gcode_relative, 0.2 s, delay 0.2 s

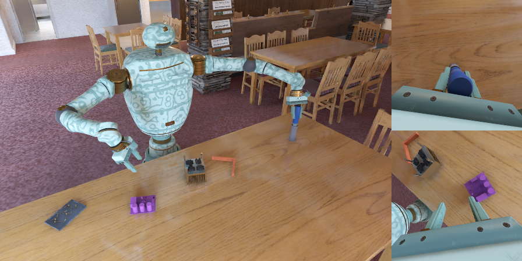R 472 -311 205, 0 42 -91, 71 -64 -30, 56. L 487 671 165, 32 -12 -94, -34 -94 0, 32. Base. Camera 1410 -540 930, -74 42 -52, 50 86 -2

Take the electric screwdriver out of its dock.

T2 G91 G1 X0.0 Y0.1 Z7.9 A0.0 B0.0 C0.0 S0.1
